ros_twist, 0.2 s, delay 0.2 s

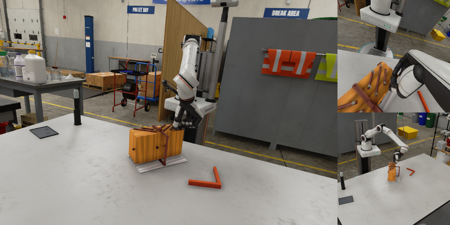R 552 235 144, 9 -25 -96, -98 13 -13, 0, tips 24 55 154, 26 79 157, 9 62 105, -14 57 94, -30 55 85. Base. Camera 1333 654 503, -81 -50 -30, -55 83 10

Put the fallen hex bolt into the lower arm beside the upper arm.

twist: {linear: {x: 0.001, y: 0.001, z: 0.013}, angular: {x: 0.00, y: 0.00, z: 0.00}}
gripper: {position: 0.000}
thumb: {thumb_x: 0.000, thumb_y: 0.000, thumb_z: 0.000}
index: {index_x: 0.001, index_y: 0.005, index_z: -0.001}
middle: {middle_x: 0.000, middle_y: -0.002, middle_z: -0.013}
ring: {ring_x: 0.000, ring_y: 0.003, ring_z: -0.012}
little: {little_x: -0.001, little_y: 0.005, little_z: -0.007}
cmd_vel: {linear: {x: 0.000, y: 0.000}, angular: {z: 0.00}}
